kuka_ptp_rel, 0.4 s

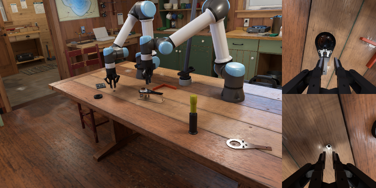R joints -15 2 139 140 90 -85, 444 -382 46, 0 0 -100, 94 -34 0, 18. L joints 39 14 105 119 90 -34, 394 -29 142, -1 0 -100, -96 -29 1, 27. Camera 1416 995 641, -63 -68 -38, -71 70 -8

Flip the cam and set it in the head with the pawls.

R: PTP_REL {A1 -0.01, A2 1.08, A3 0.42, A4 1.50, A5 0.00, A6 -0.01}
L: PTP_REL {A1 -0.03, A2 -0.39, A3 -0.51, A4 -0.91, A5 0.00, A6 -0.03}
